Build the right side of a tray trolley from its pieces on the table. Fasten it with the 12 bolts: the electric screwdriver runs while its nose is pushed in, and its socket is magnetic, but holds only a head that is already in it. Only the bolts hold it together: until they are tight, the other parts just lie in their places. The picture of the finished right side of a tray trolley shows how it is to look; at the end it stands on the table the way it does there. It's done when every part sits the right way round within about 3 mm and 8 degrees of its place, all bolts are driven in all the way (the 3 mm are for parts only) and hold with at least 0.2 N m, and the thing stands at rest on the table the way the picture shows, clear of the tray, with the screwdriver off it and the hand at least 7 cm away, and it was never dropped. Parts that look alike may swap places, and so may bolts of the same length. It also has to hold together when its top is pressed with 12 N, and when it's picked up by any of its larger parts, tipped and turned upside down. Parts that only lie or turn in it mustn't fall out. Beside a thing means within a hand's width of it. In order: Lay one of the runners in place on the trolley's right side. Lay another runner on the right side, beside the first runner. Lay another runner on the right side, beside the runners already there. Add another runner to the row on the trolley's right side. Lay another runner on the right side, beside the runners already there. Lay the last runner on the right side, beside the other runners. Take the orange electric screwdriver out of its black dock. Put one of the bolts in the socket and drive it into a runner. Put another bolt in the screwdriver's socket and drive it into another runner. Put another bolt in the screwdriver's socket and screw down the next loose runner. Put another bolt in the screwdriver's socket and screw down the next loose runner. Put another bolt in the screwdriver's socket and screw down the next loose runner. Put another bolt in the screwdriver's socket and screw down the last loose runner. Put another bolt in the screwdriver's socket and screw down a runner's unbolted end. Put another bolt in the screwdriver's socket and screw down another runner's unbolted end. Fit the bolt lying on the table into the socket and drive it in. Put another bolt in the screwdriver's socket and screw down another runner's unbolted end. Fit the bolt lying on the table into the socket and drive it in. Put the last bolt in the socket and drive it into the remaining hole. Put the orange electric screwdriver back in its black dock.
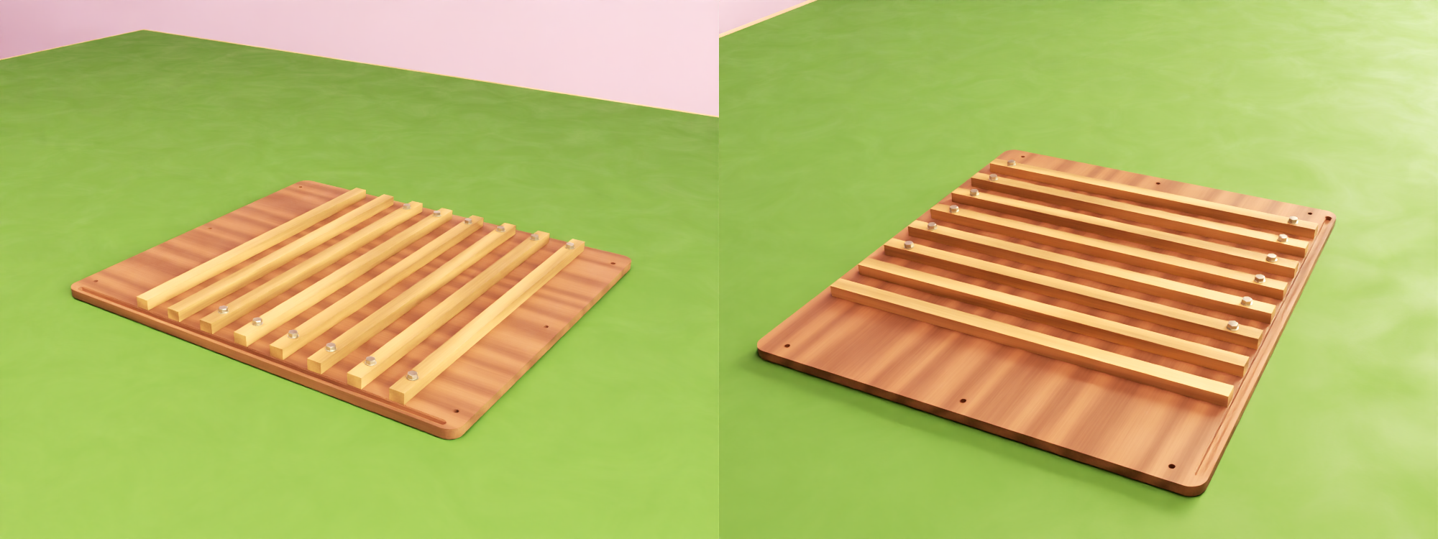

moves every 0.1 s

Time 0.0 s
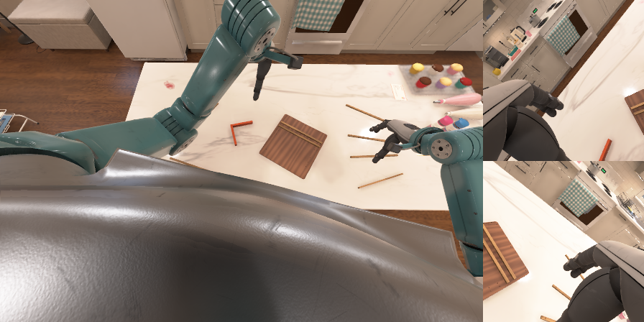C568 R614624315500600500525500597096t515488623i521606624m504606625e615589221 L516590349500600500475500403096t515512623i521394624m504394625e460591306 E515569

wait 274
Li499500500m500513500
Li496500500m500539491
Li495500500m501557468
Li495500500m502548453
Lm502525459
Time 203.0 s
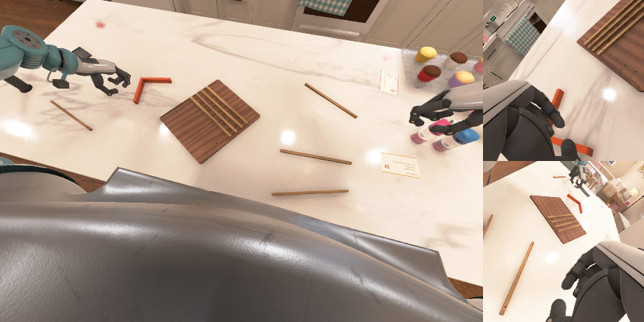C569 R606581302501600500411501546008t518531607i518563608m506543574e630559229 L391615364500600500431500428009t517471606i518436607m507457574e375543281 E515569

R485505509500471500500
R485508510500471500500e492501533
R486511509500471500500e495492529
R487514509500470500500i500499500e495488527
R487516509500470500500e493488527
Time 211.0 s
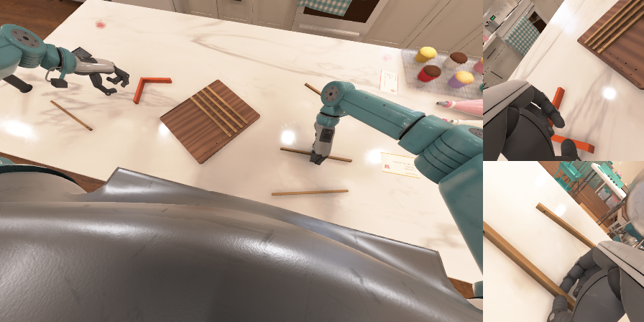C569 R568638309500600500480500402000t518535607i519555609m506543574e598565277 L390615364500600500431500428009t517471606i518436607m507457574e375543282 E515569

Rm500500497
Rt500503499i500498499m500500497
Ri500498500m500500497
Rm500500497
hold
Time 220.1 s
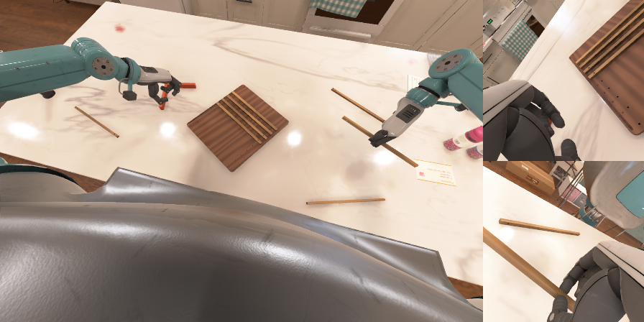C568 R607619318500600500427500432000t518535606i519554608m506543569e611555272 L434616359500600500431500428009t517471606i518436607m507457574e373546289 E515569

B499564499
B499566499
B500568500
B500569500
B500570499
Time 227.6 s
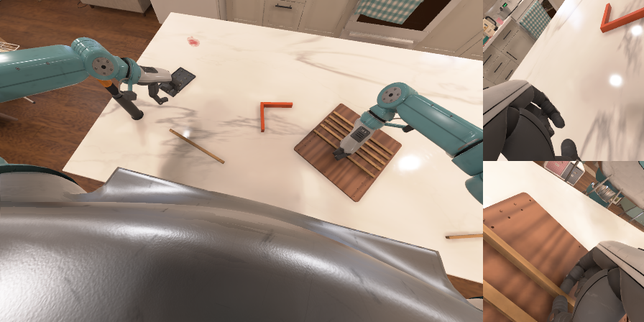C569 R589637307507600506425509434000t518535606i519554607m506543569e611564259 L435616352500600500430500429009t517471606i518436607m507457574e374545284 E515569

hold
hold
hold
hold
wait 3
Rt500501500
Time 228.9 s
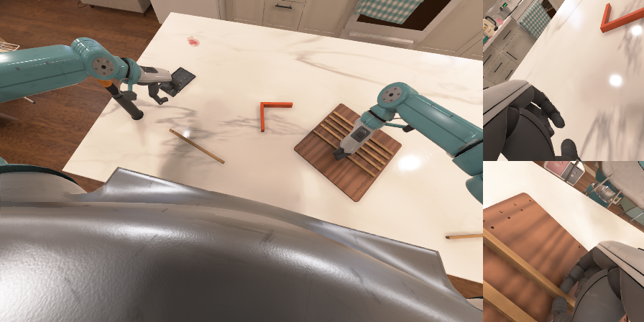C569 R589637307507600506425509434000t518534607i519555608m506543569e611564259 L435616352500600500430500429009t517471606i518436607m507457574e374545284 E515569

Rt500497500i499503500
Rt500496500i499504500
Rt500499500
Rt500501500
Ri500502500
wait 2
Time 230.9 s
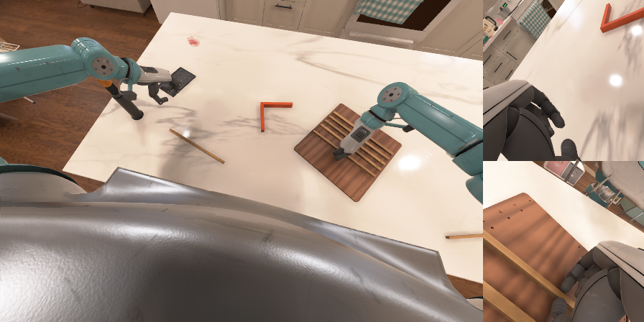C569 R589637307507600506425509434004t518532607i518558608m506543568e611564259 L435616352500600500430500429009t517471606i518436607m507457574e374545284 E515569

hold
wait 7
R501501500t500505500i501495500m500500506
hold
R500501500i500495500
Rt500499499i500500499
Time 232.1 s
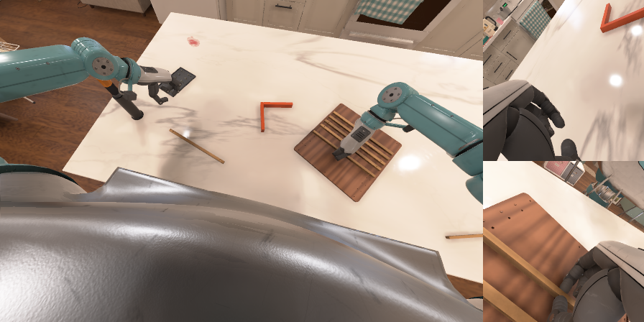C569 R589637307507600506425509434000t517536607i519555608m506543574e611564259 L435616352500600500430500429009t517471606i518436607m507457574e374545284 E515569

Rt500499499i500499499m500501499
Rm500500498
Rt500501499m500500497
R500500500500501500500
Rm500500498
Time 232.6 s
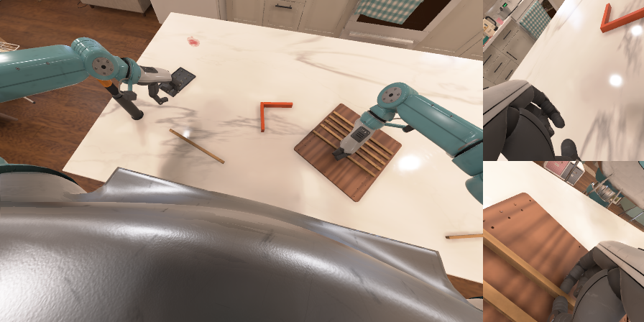C569 R589637307507600506425509434000t517535606i519555607m506543572e611564259 L435616352500600500430500429009t517471606i518436607m507457574e374545284 E515569

R500500499500502500500
Ri500499500
R500501500500501500500
hold
hold
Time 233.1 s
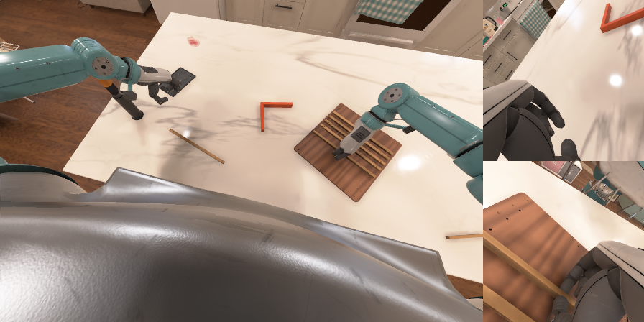C569 R589637307507600506424509436000t517535606i519554607m506543571e611564258 L435615353500600500430500429009t517471606i518436607m507457574e374545284 E515569

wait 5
Rt500501500
hold
R500500500t500501500
Rt500499500i500501500
Rt500498500i500502500
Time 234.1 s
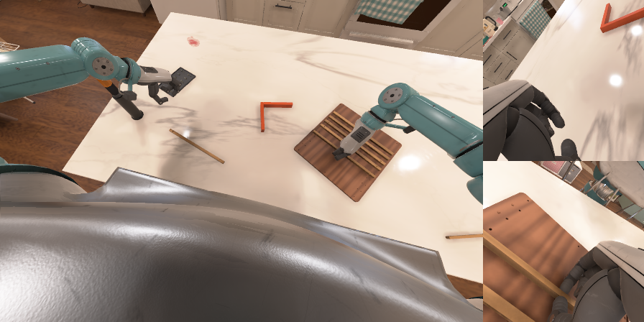C569 R589637307507600506424509436000t517534606i519554607m506543570e611564258 L435616352500600500430500429009t517471606i518436607m507457574e374545284 E515569

Rt500497501i500503500
Rt500497500i499503500
Rt500499500i499503500
Rt500501499i499503500
hold
hold
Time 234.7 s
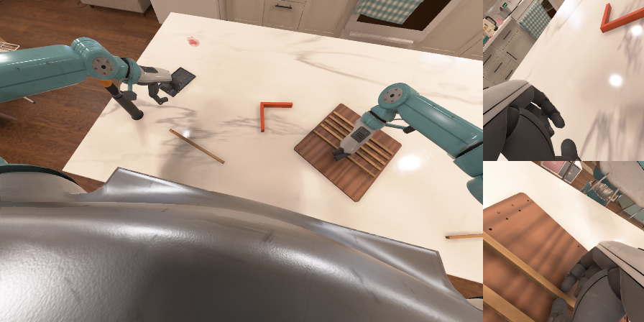C569 R589637307507600506424509436004t517532606i518559607m506543570e611564258 L435615352500600500430500429009t517471606i518436607m507457574e374545284 E515569

hold
hold
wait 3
Ri500500501
hold
hold
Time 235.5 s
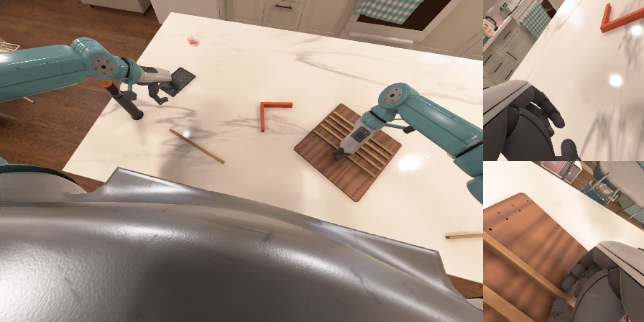C569 R589637307507600506424509436004t517533606i518559607m506543570e611564258 L435616352500600500430500429009t517471606i518436607m507457574e374545284 E515569

hold
Ri500499500
hold
hold
hold
hold
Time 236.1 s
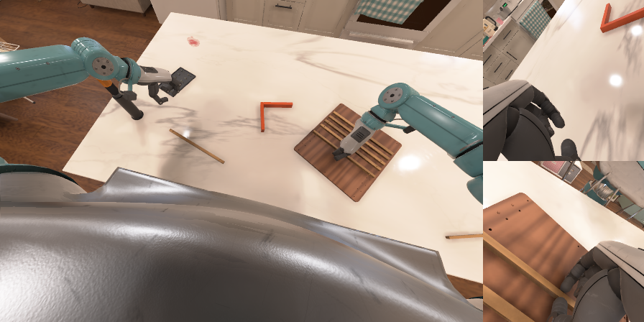C569 R589637307507600506424509436003t517533606i518559607m506543570e611564258 L435616352500600500430500429009t517471606i518436607m507457574e374545284 E515569

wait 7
Ri500501500
hold
hold
R501500501501500499500
R502499502503500497500
R504498503505500495500e506493497
R505498504505500494500
R504498504505500495500
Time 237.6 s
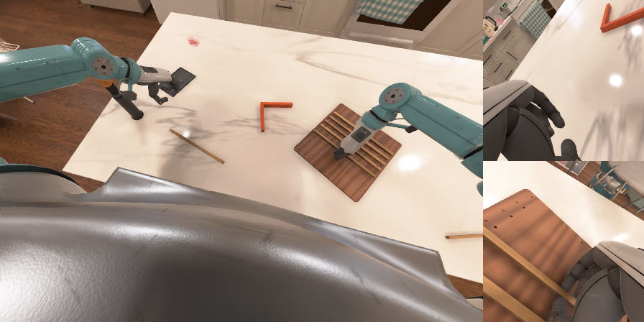C569 R591637309513598512425518437004t517533606i518559607m506543570e613562257 L435615352500600500430500429009t517471606i518436607m507457574e374545284 E515569

R503499503i500502500m500500502
R503498503
R503498503m500500503
R502498502
R502498502
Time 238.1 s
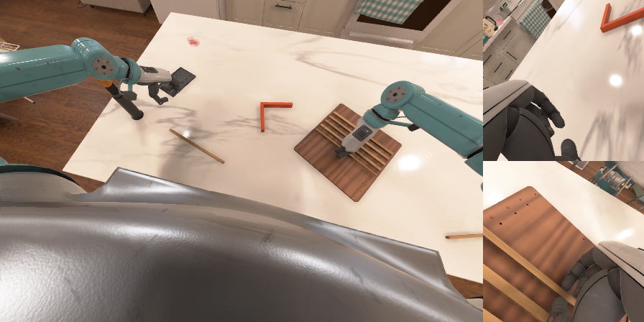C569 R592636310515598514425521437005t517533606i518561607m506543573e613561257 L435616352500600500430500429009t517471606i518436607m507457574e374545284 E515569

R503499503
R503499503
R502499502t500500501
R501499501498500502500i499500501
R499498500495500505500t500497501i499504501
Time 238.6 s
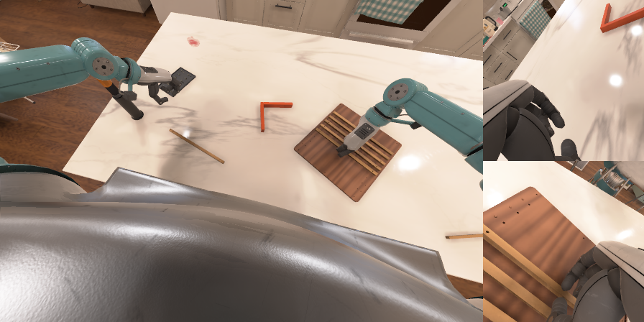C569 R593635311514598513425519437005t517533606i518561607m506543574e612561258 L435616353500600500430500429009t517471606i518436607m507457574e374545284 E515569

R496499498493500507500
R495502497494500507500t500497500
R496504497496500504500m500500501
R498504498
R497503498
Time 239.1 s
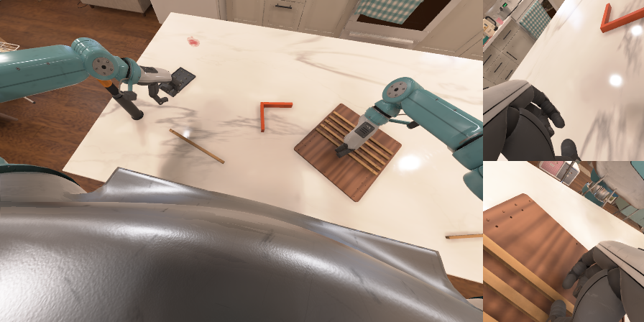C569 R591636310505600504423507436010t517530607i517565608m506543574e609563261 L435616352500600500430500429009t517471606i518436607m507457574e374545284 E515569

R497502498
R498501498
R499499498
R500496499499500502500
R504494500498500503500
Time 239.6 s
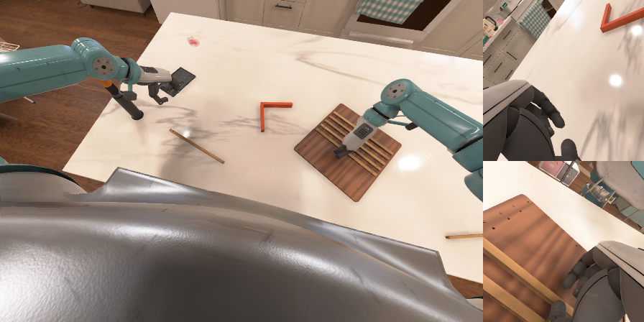C569 R590636309505600504423506436010t517529607i517565608m506543574e610563260 L435616352500600500430500429009t517471606i518436607m507457574e374545284 E515569

R512492499497500503500
R520492497498500502500
R524493496498500502500
R521494496
R511496498
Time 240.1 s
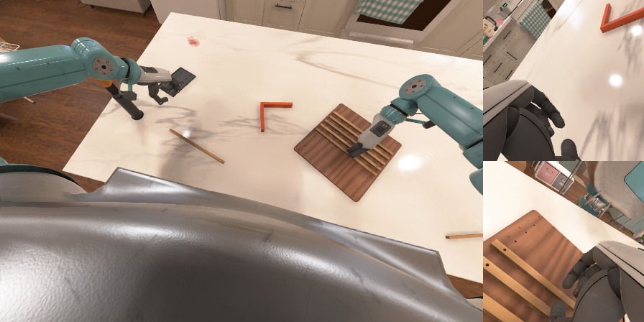C569 R599632307500600500423500436010t517529607i517565608m506543574e610561261 L435616353500600500430500429009t517471606i518436607m507457574e374545284 E515569

hold
R500500500
hold
hold
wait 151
R501499500 L503500498500503500500
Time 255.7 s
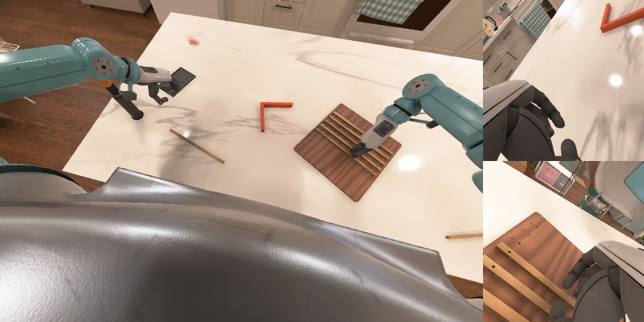C569 R600632307500600500423500436010t517529607i517565608m506543574e611561260 L435616352500600500430500429009t517471606i518436607m507457574e374545284 E515569

R501498499500501500500 L507500496500506500500
R505495497500505500500 L513501493500512500500
R510493493500509500500 L519501490500518500500
R518492489500516500500 L525502486500524500500
R525492485500522500500e521492472 L528502482500528500500t500499500
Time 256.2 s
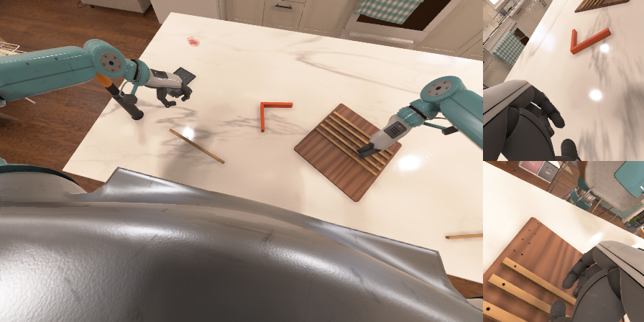C569 R606628303501600500413501451010t517529607i517565608m506543574e615560255 L445616347500600500411500455009t517471606i518436607m507457574e376548287 E515569

R530491482500527501500 L527502480500530500500
R533491480500529501500 L525502479500530500500i500501500
R534490480500530500500 L522502479500530500500t500498499i500502499m500500499
R535490480500531500500 L520502480499531500500t500499500i500501500m500499500
R535490480500531500500 L516502481499531500500
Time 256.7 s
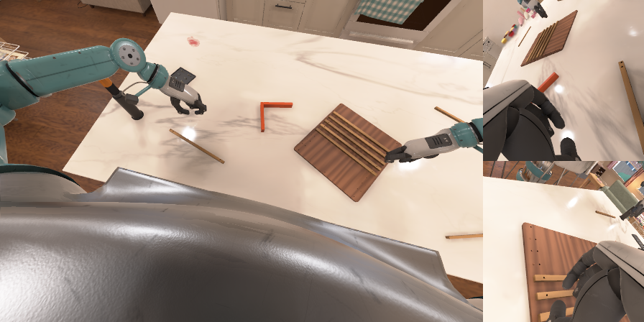C569 R624623292500600500400500505010t517529607i517565608m506543574e626555235 L457617336500600500400500510007t518469606i518437607m507457574e382553293 E515569

R534491479500530500500 L513502481500530500500
R534491479500530500500 L510502482500530500500
R534491479500530500500 L508502483500530500500e515505514
R534491480501530500500 L505503485500531500500t500499499i500502499m500500499
R533491480501530500500 L502503487500531500500m500500497
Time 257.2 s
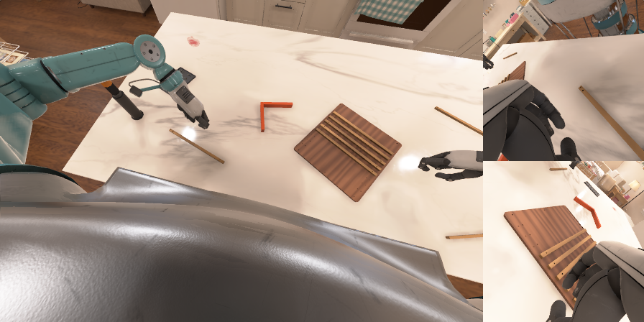C569 R640619282500600500415500553010t517529607i517565608m506543574e630547216 L461618327500600501418500558007t518469606i518437607m507456574e390557300 E515569

R530491481500527500500 L500502489499530501500
R526492484500523500500 L499502492499530501500t500499500i500501500m500500497
R519495489500517500500 L498503495500530500500t500500501i500499501m499500502
R512497493500511500500 L496502497500530500500
R506498496500506500500 L495502500500530501500e518499513
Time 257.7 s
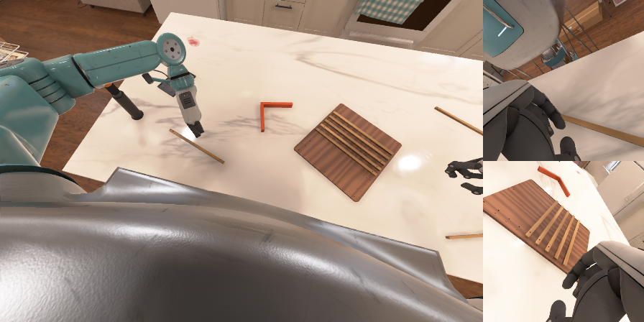C569 R652615275500600500441500581010t517529607i517565608m506543574e630540206 L460620323501600500462500593006t518468606i518438607m506456573e399560306 E515569

L494502503500530501500
L494502507500530500500
L495502510500531500500
L496503512500531500500e521494512
L496502514501530501500e520485514
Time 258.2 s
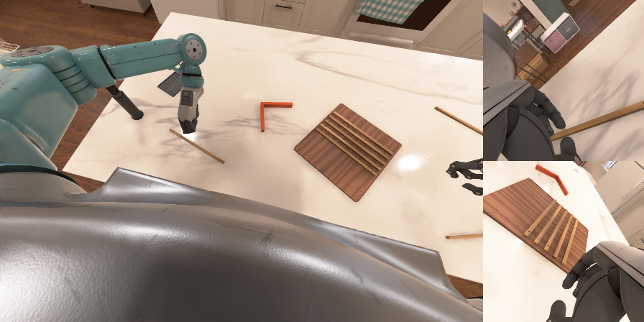C569 R653615274500600500443500582010t517529607i517565608m506543574e630539206 L457621328501600500524500597006t518468606i518437608m506456574e410559313 E515569

L497502515501527501500e519482514
L498502515500523500500e516485511
L498501512500517500500
L499500507500511500500e508492504
L500500503501505500500
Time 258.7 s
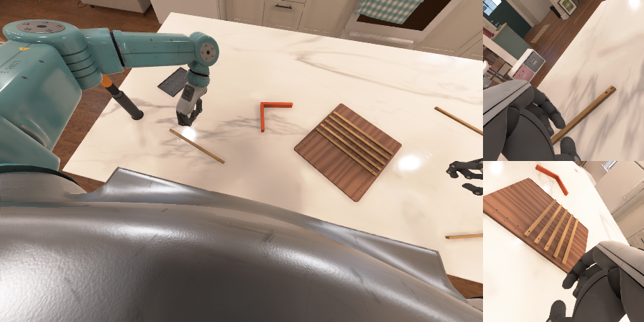C569 R653615274500600500443500582010t517529607i517565608m506543574e630539206 L456621334500600500555500584006t518468606i518437608m506456574e417552318 E515569

hold
R500501500 L500501500500500500500
hold
hold
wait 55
L500501499
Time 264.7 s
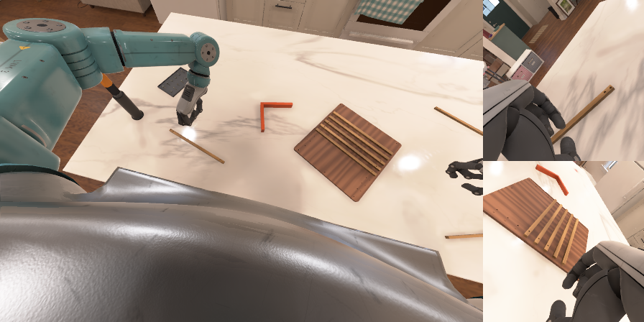C569 R653615275500600500443500582010t517529607i517565608m506543574e630540206 L456622334500600500555500584006t518468606i518437608m506456574e418552318 E515569

L499504495
L498508489
L497515480499500501500
L497521472
L497523468498500501500
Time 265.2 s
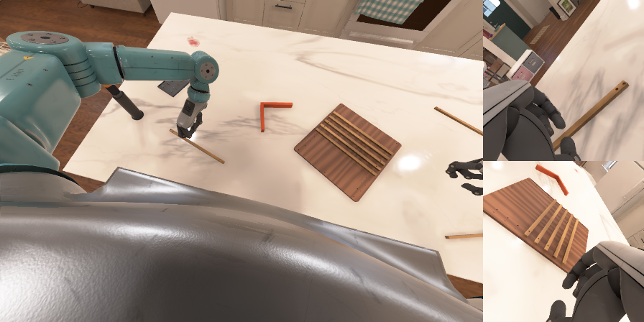C569 R653615275500600500443500582010t517529607i517565608m506543574e630540206 L455629324499600499555501583006t518468606i518437608m506456574e415555316 E515569

L497523468498500501500
L498520476
L499517485e500506498
L500512493
L501506499
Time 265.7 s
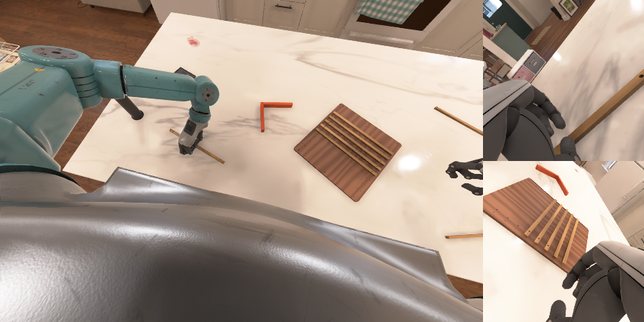C569 R653615275500600500443500582010t517529607i517565608m506543574e630540206 L454638315498600498555503583006t518468606i518437608m506456574e413560314 E515569

L502504502
L503504504t500501501
L503504505
L503504505501500499500t500504503
L503504504502500499500
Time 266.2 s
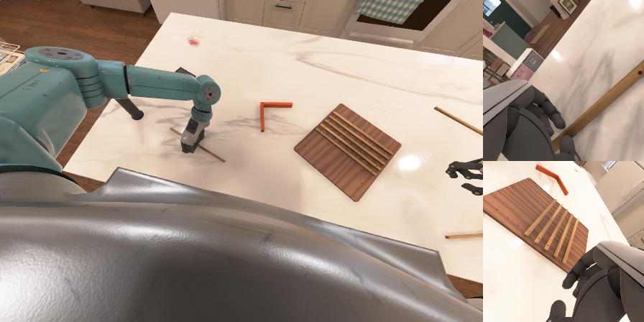C569 R653615275500600500443500582010t517529607i517565608m506543574e630540206 L456640317499600499555501584006t518468606i518437608m506456574e415561314 E515569

L502503504502500499500
hold
hold
hold
hold
Lt499500500i500501501
hold
hold
Lt501500500i499501500
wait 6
Li499500500
hold
L500500499
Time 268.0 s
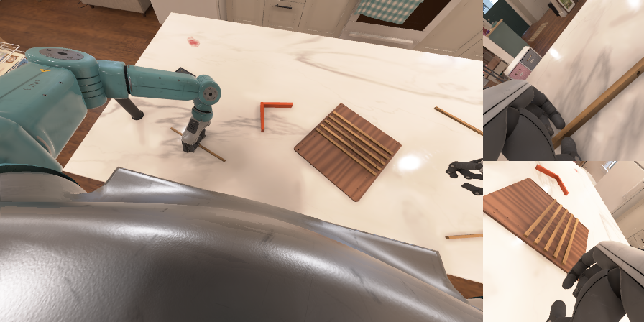C569 R653615275500600500443500582010t517529607i517565608m506543574e630540206 L456640318500600500555500584006t518469607i518438608m506456574e415561314 E515569

L499500498t500499500
Lt500495500i501505500
hold
L500499500i501505500
Li500505500
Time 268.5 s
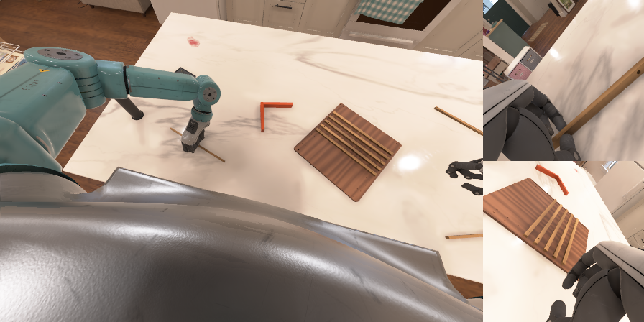C569 R653615275500600500443500582010t517529607i517565608m506543574e630540206 L456639317500600500555500584000t518464607i519443608m506456574e415561314 E515569

L500500500i500505500
Lt500502500i500501500
Lt500501498i501501498m500500499
Li500501498m500500497
Lt500498499i500503499
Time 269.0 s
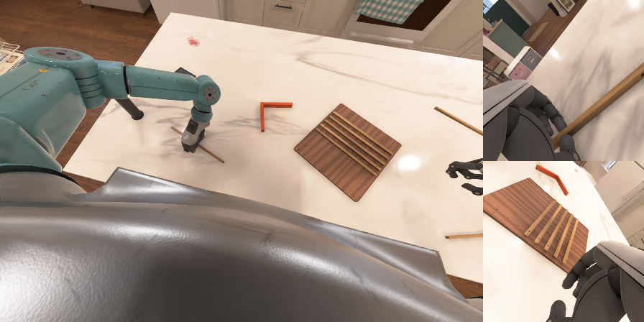C569 R653615275500600500443500582010t517529607i517565608m506543574e630540206 L456640317500600500555500584000t518465606i519445607m506456573e415561314 E515569

Lm501500497
Lm500500497
Lm500500498
Lt500498499
hold
hold
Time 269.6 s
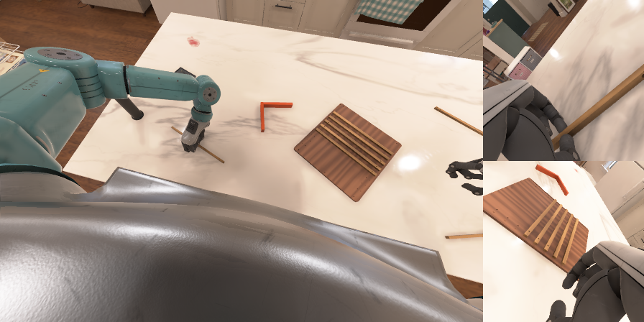C569 R653615275500600500443500582010t517529607i517565608m506543574e630540206 L456640317500600500555500584000t518465606i519446608m506456569e415561314 E515569

Lt500498499
hold
Li500502499
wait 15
Lt500498500
hold
hold
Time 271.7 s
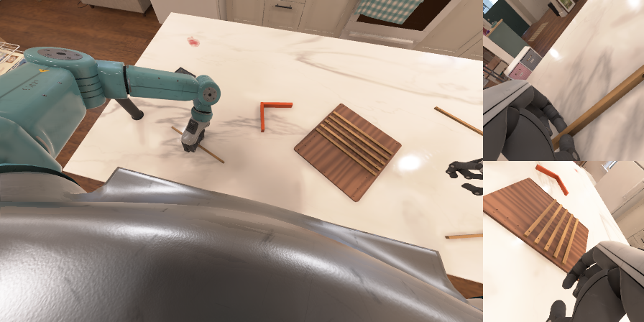C569 R653615275500600500443500582010t517529607i517565608m506543574e630540206 L456640317500600500555500584000t518465606i519446608m506456569e415561314 E515569

hold
hold
hold
hold
hold
hold
Lt500498499
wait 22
L500499500
L500498500
L500495500
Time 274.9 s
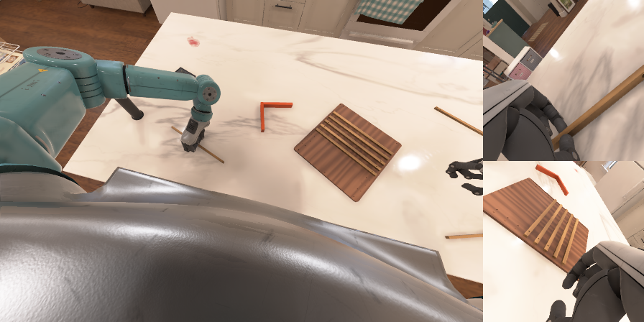C569 R653615275500600500443500582010t517529607i517565608m506543574e630540206 L456639317500600500555500584000t518465606i519446608m506456569e414560314 E515569

L500490500
L500485499500499500500
L498480496500497500500
L496477497500494500500
L496476503500492500500
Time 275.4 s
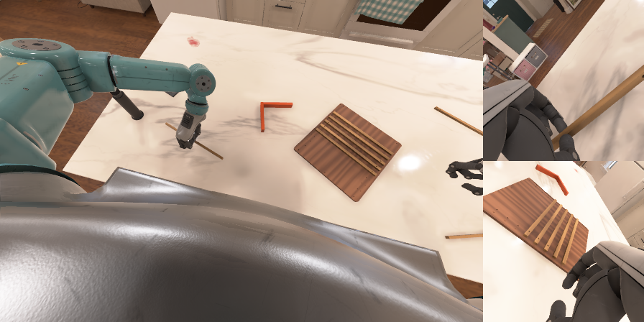C569 R653615275500600500443500582010t517529607i517565608m506543574e630540206 L455629316500600501550499587000t518465606i519446608m506456569e410557314 E515569

L498477512499490500500
L501480524499490500500
L504485532500491500500
L505490534500493500500e515493509
L504493530500495500500
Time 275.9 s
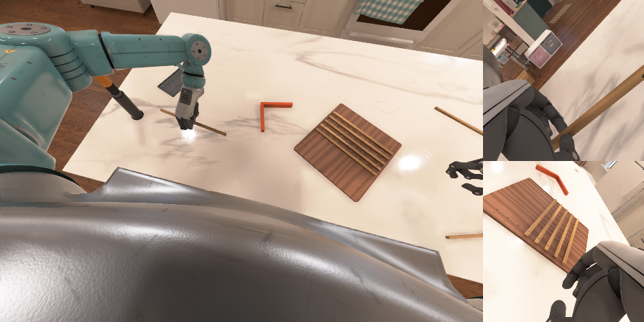C569 R653615274500600500443500582010t517529607i517565608m506543574e630540206 L456621329500600500536500593000t518465606i519446608m506456569e412552316 E515569

L503495521
L502497513501499500500
hold
hold
hold
L500500500
